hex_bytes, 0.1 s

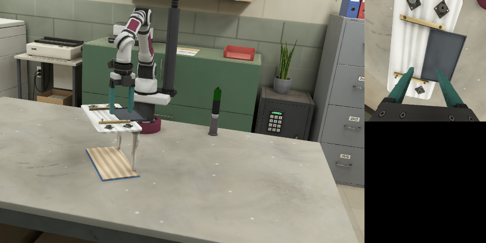R -185 445 1392, -1 100 -1, 84 1 55, 60. Camera 669, 3 32 95, 100 -9 0

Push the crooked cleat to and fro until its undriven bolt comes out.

89D8B88037F280F8863EC
